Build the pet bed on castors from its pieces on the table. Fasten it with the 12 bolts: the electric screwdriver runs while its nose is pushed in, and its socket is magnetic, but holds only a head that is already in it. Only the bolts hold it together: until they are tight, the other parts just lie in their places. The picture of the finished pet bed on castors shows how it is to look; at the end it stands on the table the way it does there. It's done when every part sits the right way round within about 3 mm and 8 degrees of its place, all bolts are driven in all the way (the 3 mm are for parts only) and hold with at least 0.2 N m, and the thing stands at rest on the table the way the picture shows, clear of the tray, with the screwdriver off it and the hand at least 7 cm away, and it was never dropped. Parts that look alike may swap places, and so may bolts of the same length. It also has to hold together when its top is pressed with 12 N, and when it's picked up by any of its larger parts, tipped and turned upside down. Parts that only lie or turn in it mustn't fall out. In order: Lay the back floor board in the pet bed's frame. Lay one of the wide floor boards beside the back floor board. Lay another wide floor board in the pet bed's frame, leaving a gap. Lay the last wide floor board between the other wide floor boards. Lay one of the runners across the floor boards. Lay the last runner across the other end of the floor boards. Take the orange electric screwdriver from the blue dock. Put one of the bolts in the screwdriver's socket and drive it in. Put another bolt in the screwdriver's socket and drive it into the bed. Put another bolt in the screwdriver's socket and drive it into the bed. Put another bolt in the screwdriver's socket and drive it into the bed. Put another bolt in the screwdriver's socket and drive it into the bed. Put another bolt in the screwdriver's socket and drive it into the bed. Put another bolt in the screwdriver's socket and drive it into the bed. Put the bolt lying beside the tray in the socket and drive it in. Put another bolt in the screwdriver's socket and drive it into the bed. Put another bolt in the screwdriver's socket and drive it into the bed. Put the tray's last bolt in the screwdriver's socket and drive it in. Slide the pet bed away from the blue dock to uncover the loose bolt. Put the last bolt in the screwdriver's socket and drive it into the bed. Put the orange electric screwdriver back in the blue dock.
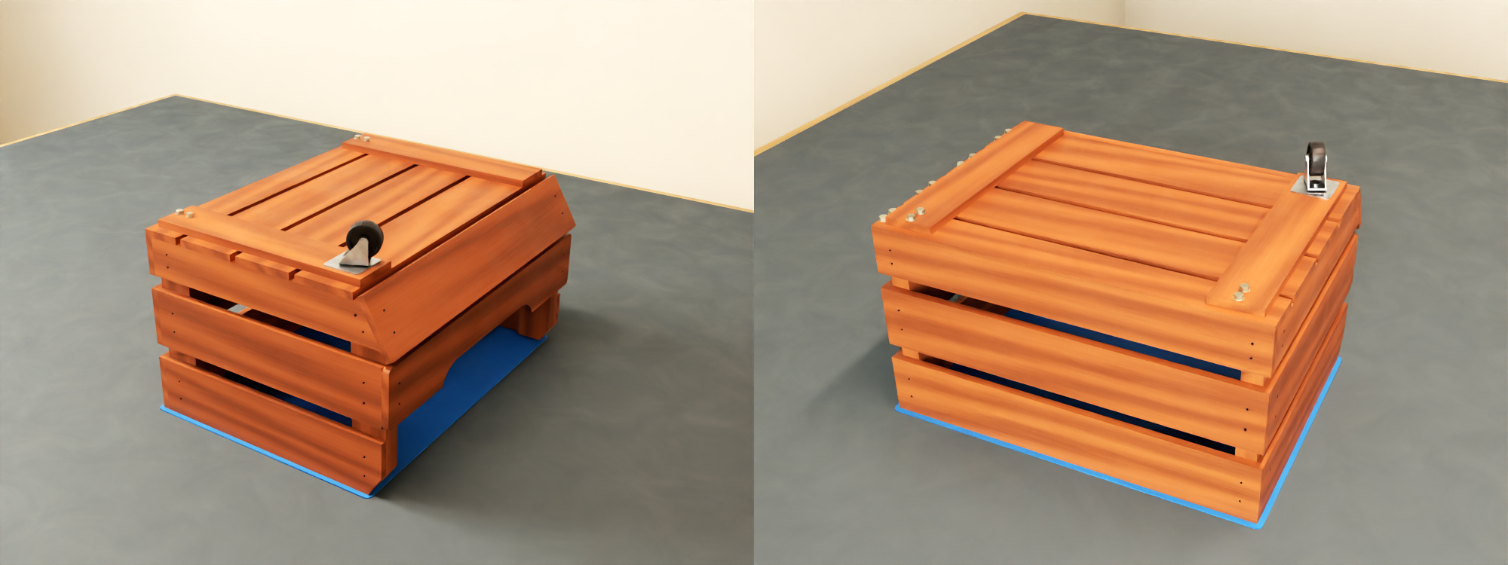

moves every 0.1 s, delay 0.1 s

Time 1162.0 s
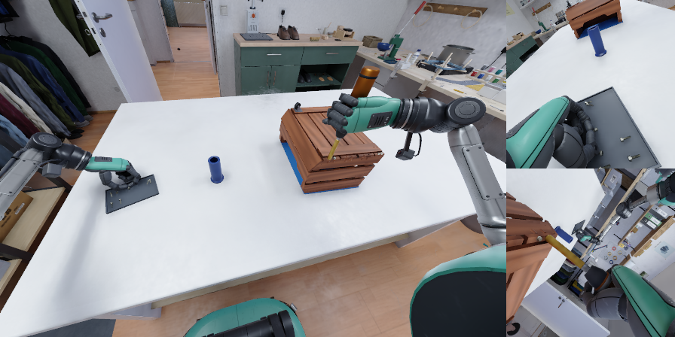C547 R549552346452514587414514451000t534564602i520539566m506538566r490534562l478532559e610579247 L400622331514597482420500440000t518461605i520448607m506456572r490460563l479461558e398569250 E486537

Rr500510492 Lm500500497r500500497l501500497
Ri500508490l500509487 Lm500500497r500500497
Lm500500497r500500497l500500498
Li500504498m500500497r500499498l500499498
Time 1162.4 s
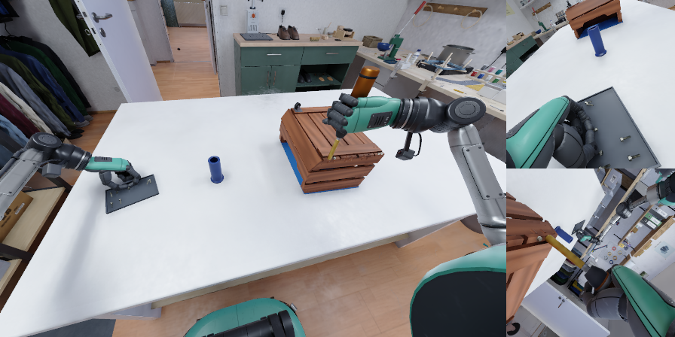C547 R549552346452514587414514451000t534564602i520539566m506537566r491534562l478532559e610579247 L400622331514597482420500440000t518460606i520448608m506456568r490460560l480461554e398569250 E486537

Rm499510493 Lm500500497
Lm500499498l500499499
L500501501t501497499r499499499l500499499
hold
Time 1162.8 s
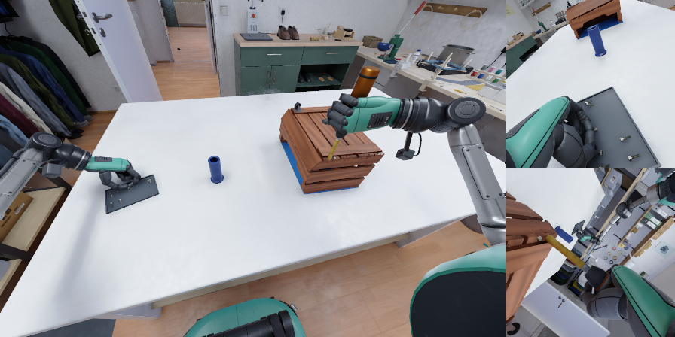C547 R549552346452514587414514451000t534564602i520539566m505537566r491534562l478532559e610579247 L400622331514597482420500440000t517460606i519448608m506456565r490459558l479460553e398569250 E486537

Rr499510493 Lr499499499e510510503
Rm500510493
Ri501508491l499509488
hold
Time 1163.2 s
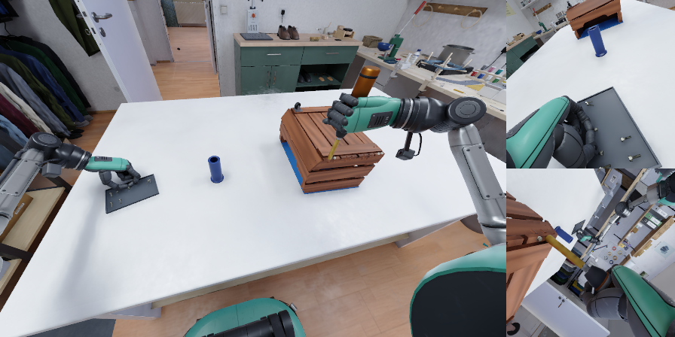C547 R549552346452514587414514451000t534564602i520539566m505537566r491534562l478532559e610579247 L400622331514597482420500440000t518460606i519448608m506455565r490458558l479459552e400571251 E486537

hold
hold
Rr498510492
Rl500510488
hold
hold
Rm500510493
hold
Rr499510493
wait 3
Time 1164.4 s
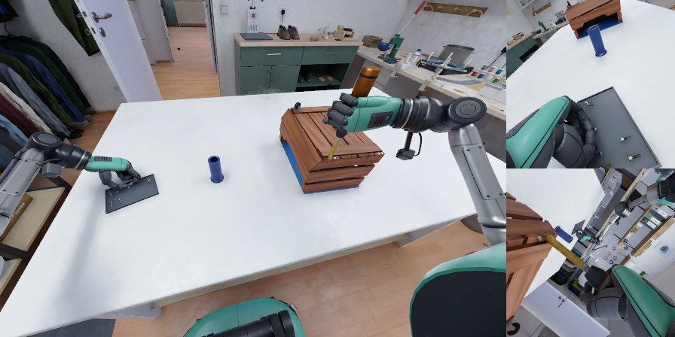C547 R549552346452514587414514451000t534564602i520539566m505537566r490534562l478532559e610579247 L400622331514597482420500440000t518460606i519448608m506455565r490458558l479459552e400571251 E486537

Li501504497
hold
Rr500510493
hold
hold
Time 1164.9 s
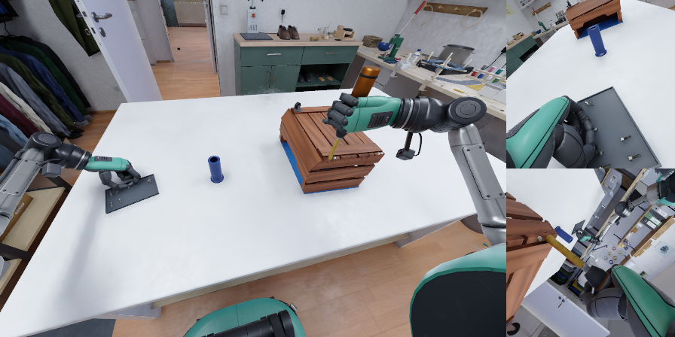C547 R549552346452514587414514451000t534564602i520539566m505537566r491534562l478532559e610579247 L400622331514597482420500440000t518460606i519448608m506455565r490458558l479459552e401571251 E486537

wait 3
Rr499510492
hold
R499503501 L501500500
R500501500 L501497500
R500499500 L500491501
R500497499 L501486502500499498500
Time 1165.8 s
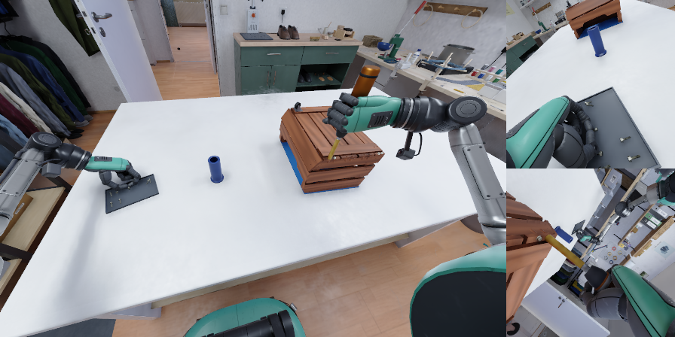C547 R549552345452514587414514451000t534564602i520539566m505537566r491534562l478532559e610579247 L400621331514597482420500440000t518460606i519448608m506455565r490458558l479459552e400571251 E486537

R501496499 L503484503499496495500
R501496499m500510493 L506485504497493490500
R500493499r498510493 L510487506496489484500
R498489499 L512490507496487481500
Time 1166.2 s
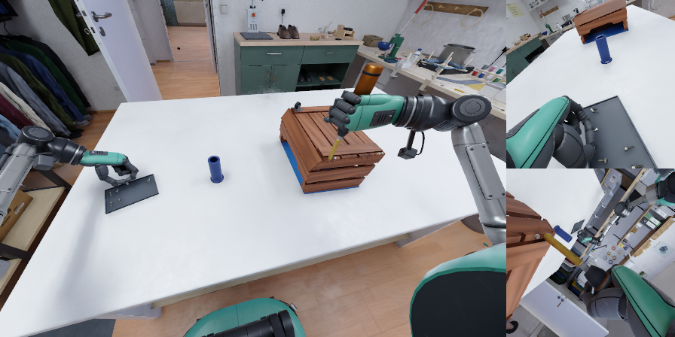C547 R549550345452512587414514451000t534564602i520539566m506538566r491534562l478532559e609580246 L402615332525595481425506434000t518460606i519448608m506455565r490458557l479459552e400570252 E486537

R493487500 L512491507496486480500
R485487502500501499500l500510489 L512491507496485479500i501505497
R472489505500502499500e507486512 L513492507495485479500
R461491506499502500500 L513493507495486479500t500497499
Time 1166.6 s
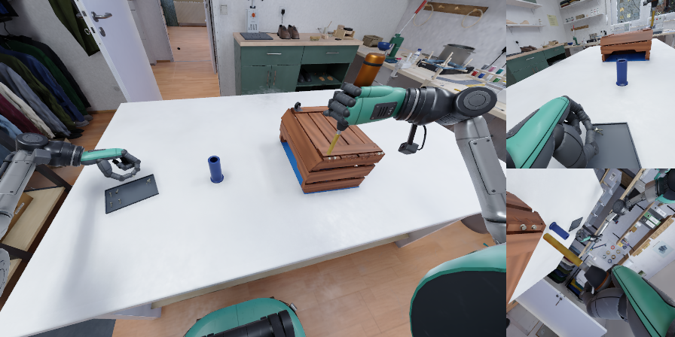C547 R545546346453512588414515452000t534564602i520539566m506538566r490534562l478532559e611576250 L408611335555582484444521420000t518460606i519448608m506455565r490458557l479459552e403573251 E486537

R453492505499503500500 L514493507496486479500
R451492505500503500500 L514492507496485479500
R450493505500503500500r499510492 L513492506495485479500
R451494506500503500500l499509488 L514492506495486479500
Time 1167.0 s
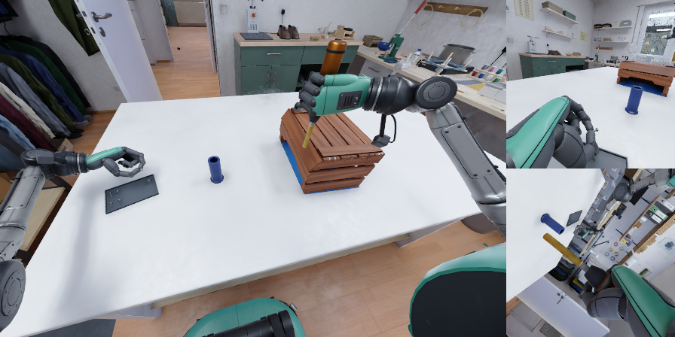C547 R526543349457512589412514455000t534564602i520539566m506538566r490534562l478532559e613567261 L415606339579561493470529409000t518460606i519448608m506455565r490458557l479459552e406580247 E486537

R451496506500503500500 L514493506496486479500
R451498506500503500500 L515493506496485479500
R450500506500503500500 L515493506495485479500
R449501506499503500500 L516493505495485479500
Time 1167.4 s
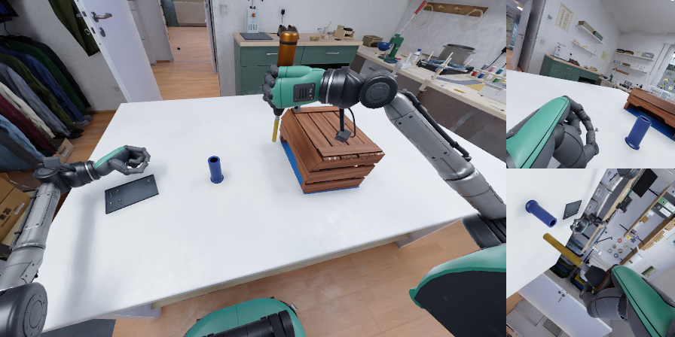C547 R506542352462512592410515460000t534564602i520539566m506538566r490534562l478532559e603567275 L421602342594534508499527404000t518460606i519448608m506455565r490458557l479459552e413590240 E486537

R448501506499502501500 L516493505496486479500t500497499e521522479
R449501506500503501500 L517493505496486479500
R449501506500503500500e449514522 L517493506496485479500
R450501506500503500500 L517493506496485480500e524516480
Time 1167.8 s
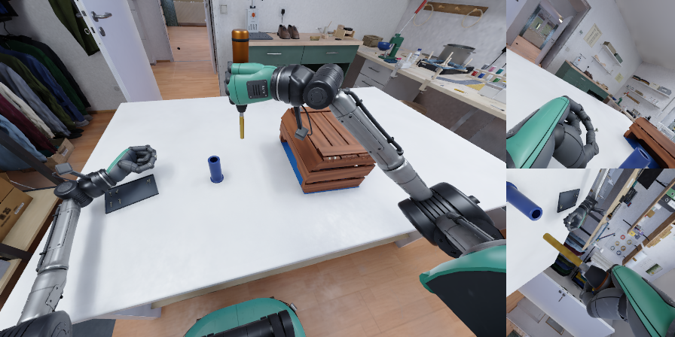C547 R485543355466512593408515464000t534564602i520539566m506538566r490534562l478532559e583573287 L428598345596506527525517405000t518460606i519448608m506455565r490458557l479459552e423599232 E486537

R450502505499503500500 L517492505496486481500e515512478
R449505505499503500500 L515491503496489483500e507509480
R450506506500503500500 L510487502497492487500e502505485
R451509506500503500500 L506487501499495492500
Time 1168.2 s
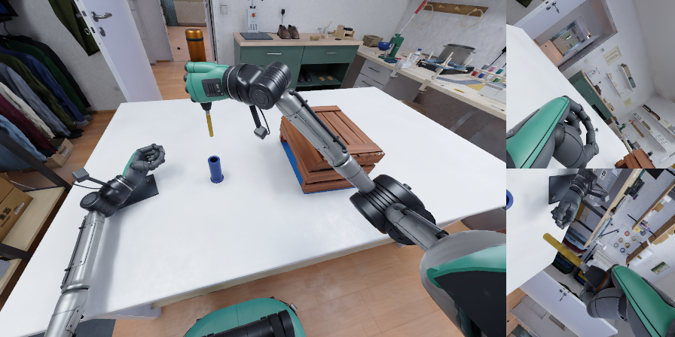C547 R464544358470512594406515468000t534564602i520539566m506538566r490534562l478532559e563576292 L434594348589485544545502411000t518460606i519448608m506455565r490458557l479459552e427603224 E486537

R451509505500503500500 L503488500
R451510505499503500500r500510492e461491505 L501490500
R451510505500503500500m499509492 L500494500
R456509505500502500500 L500496500
